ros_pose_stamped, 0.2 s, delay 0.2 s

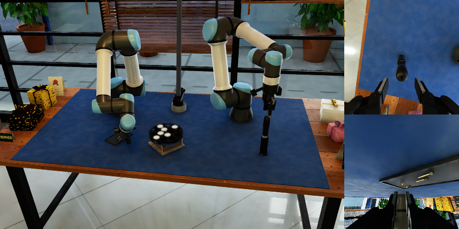R 385 -262 808, -68 -36 -64, 47 -88 0, 17. L 449 542 1036, -1 -1 -100, -97 -26 1, 55. Camera 2000 385 1867, -85 -19 -49, -19 98 -4
right_pose: {position: {x: 0.3846, y: -0.2622, z: 0.8084}, orientation: {x: 0.878, y: 0.217, z: -0.414, w: 0.104}}
right_gripper: {position: 0.0171}
left_pose: {position: {x: 0.4488, y: 0.5416, z: 1.0361}, orientation: {x: 0.793, y: -0.610, z: 0.000, w: 0.007}}
left_gripper: {position: 0.0548}

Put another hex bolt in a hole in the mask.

right_pose: {position: {x: 0.3829, y: -0.2640, z: 0.7895}, orientation: {x: 0.877, y: 0.223, z: -0.413, w: 0.107}}
left_pose: {position: {x: 0.4486, y: 0.5417, z: 1.0362}, orientation: {x: 0.793, y: -0.609, z: 0.000, w: 0.007}}
